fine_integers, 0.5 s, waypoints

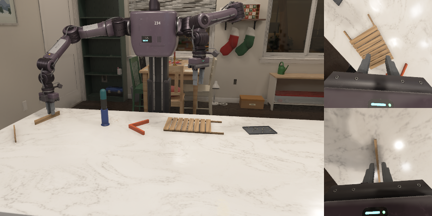R 396 -570 797, 0 0 -100, 22 98 0, 18. L 464 294 1021, 1 0 -100, 82 -57 0, 38. Base. Camera 1710 316 1273, -94 -15 -30, -16 99 0
39615,-56960,79672,-3398,-31204,45,1801,46368,29372,102090,27848,14487,71,3760,0,0,0

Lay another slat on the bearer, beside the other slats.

39868,-55773,78744,-3350,-31226,48,2302,46332,29387,102120,27848,14489,70,3760,8,16,2
